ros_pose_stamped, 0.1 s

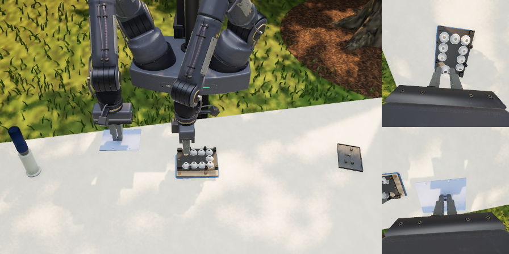R 469 -210 130, 0 0 -100, 6 -100 0, 7. L 455 5 80, 0 0 -100, 99 11 0, 21. Base. Camera 1233 56 920, -72 -3 -69, -5 100 0
right_pose: {position: {x: 0.4690, y: -0.2102, z: 0.1295}, orientation: {x: -0.999, y: -0.032, z: -0.002, w: 0.001}}
right_gripper: {position: 0.0068}
left_pose: {position: {x: 0.4549, y: 0.0047, z: 0.0797}, orientation: {x: 0.666, y: 0.746, z: 0.000, w: 0.003}}
left_gripper: {position: 0.0213}
base: {forward: 0.0000, left: 0.0000, turn_left: 0.000}

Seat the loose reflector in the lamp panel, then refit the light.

right_pose: {position: {x: 0.4695, y: -0.2101, z: 0.1294}, orientation: {x: -0.999, y: -0.032, z: -0.002, w: 0.000}}
right_gripper: {position: 0.0000}
left_pose: {position: {x: 0.4529, y: 0.0040, z: 0.0659}, orientation: {x: 0.669, y: 0.743, z: 0.000, w: 0.002}}
left_gripper: {position: 0.0179}
base: {forward: 0.0000, left: -0.0001, turn_left: 0.000}
